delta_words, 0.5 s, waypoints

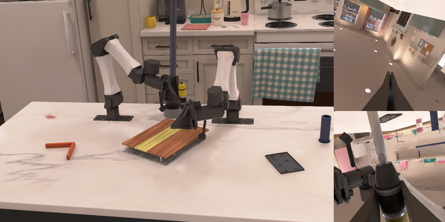R 25 703 1818, 79 17 -59, 60 -1 80, 32. L -16 717 1584, -99 6 -11, 12 21 -97, 1. Camera 1634, -2 38 93, 100 6 0

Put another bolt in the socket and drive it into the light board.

R up 1 away 1 tipaway 0 close 4 L close 1
